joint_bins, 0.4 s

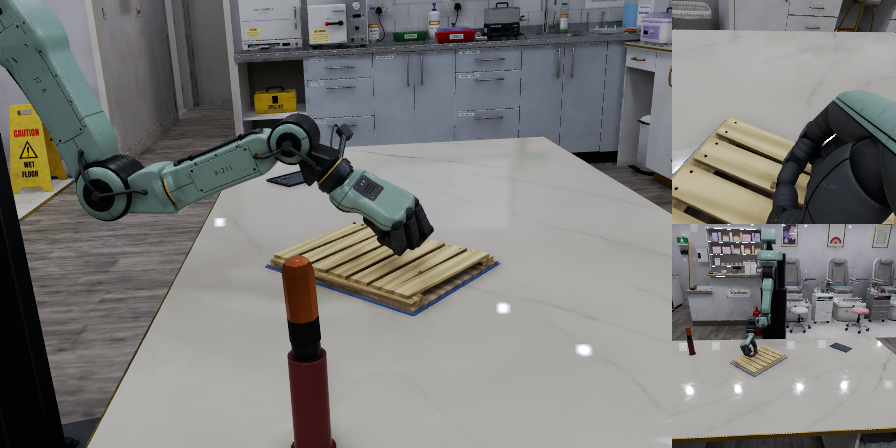R joints 0 16 94 2 -65 35, 731 52 48, 21 39 -90, 90 -44 3, 0, tips 22 49 128, 26 64 130, 8 53 80, -13 50 71. Torso joints 582. Base. Camera 870 -999 445, -23 92 -32, 97 22 -5

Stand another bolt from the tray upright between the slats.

141 136 110 124 142 142 0 128 128 128 128 128 128 128 128 128 128 128 128 128 128 128 128
